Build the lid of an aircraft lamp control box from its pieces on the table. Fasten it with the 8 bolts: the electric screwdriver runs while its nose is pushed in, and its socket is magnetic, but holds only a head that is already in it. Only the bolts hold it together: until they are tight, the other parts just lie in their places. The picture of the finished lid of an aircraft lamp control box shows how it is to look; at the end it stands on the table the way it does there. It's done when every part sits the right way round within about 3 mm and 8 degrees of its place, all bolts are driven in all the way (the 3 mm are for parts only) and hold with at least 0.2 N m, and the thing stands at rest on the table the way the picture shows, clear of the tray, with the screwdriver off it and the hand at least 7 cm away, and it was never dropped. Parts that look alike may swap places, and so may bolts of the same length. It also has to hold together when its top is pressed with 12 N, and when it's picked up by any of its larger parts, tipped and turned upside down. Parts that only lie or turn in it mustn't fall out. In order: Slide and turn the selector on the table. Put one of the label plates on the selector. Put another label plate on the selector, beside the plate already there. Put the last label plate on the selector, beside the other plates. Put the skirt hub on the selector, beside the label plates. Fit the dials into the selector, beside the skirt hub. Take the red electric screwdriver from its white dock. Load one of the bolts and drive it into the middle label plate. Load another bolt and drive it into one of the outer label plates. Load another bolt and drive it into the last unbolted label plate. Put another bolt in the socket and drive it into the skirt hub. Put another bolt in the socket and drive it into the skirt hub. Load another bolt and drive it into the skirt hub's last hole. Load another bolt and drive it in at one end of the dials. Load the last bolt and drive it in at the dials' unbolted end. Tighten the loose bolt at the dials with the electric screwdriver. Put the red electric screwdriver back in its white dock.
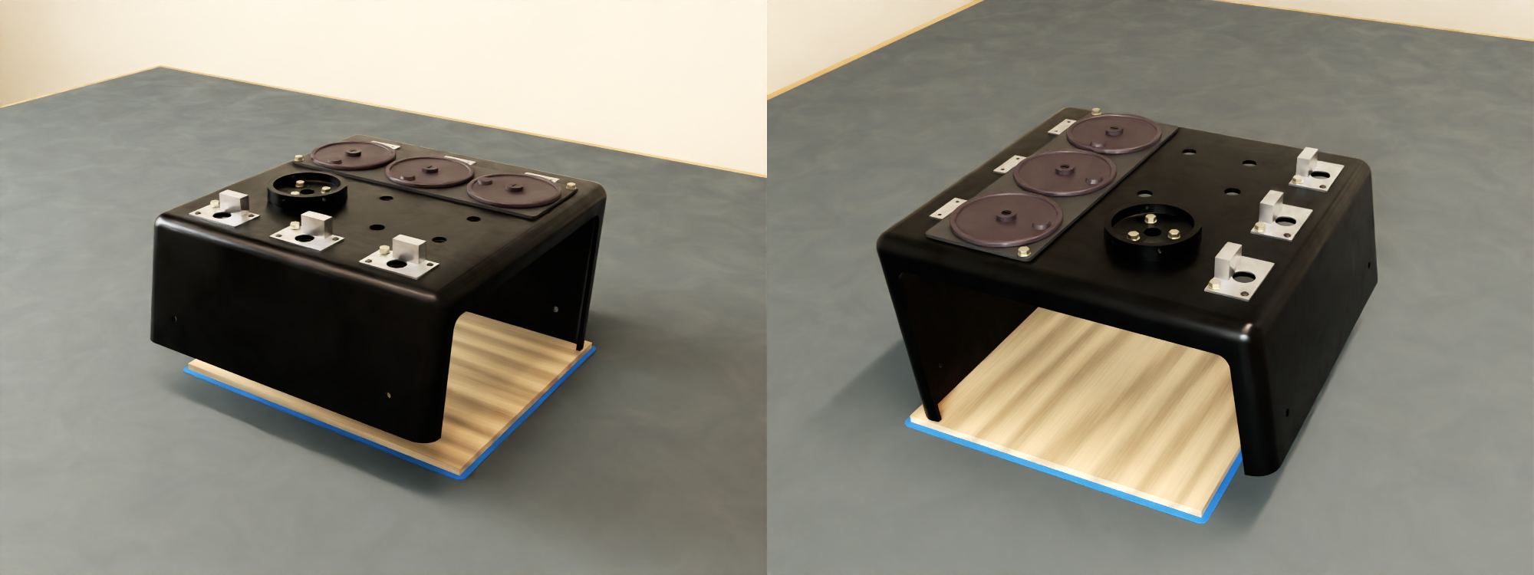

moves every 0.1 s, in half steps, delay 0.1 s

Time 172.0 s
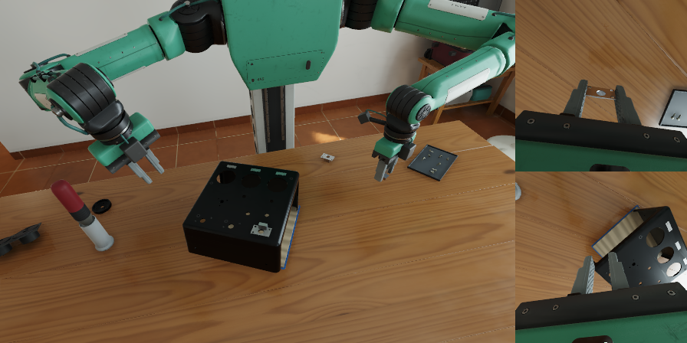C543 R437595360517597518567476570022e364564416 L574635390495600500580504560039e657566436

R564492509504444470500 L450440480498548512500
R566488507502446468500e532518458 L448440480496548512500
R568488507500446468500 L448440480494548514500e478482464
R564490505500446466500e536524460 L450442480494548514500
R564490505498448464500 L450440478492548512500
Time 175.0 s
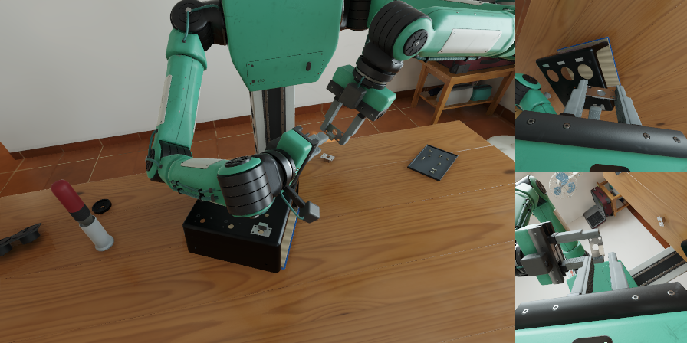C543 R523582362565522573463593504022e433609387 L531585371463593504566530431039e634552408

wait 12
R502498504
R504500508
R508500514
R514502522502498500500
R522504528
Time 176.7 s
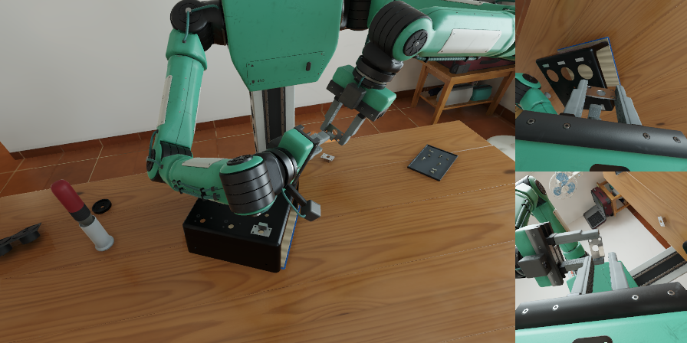C543 R524583364565522573463593505022e433609387 L531586371463593504566530431039e634553408

R526508532
R524508530
R518506524
R512502514
R506498508
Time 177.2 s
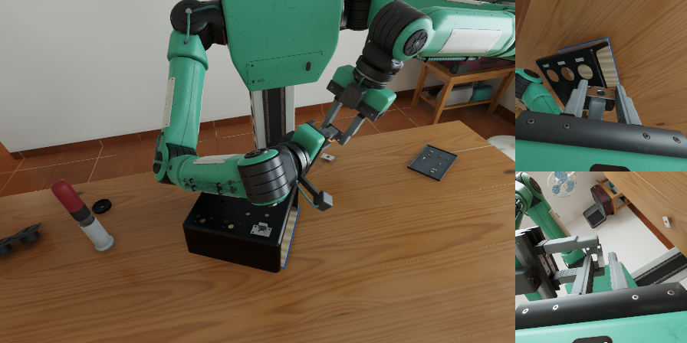C543 R530585371564522574463593505022e435613389 L531585371463593504566530431039e634553408

R502498506
hold
hold
hold
R500498502500500500478
hold
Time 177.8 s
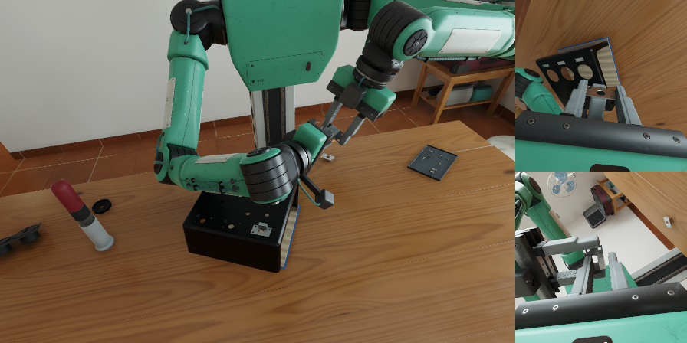C543 R531585371564522574463593505021e436613390 L531586371463593504566530431039e634553408

hold
hold
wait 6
L498500502500500500515
hold
L500498502
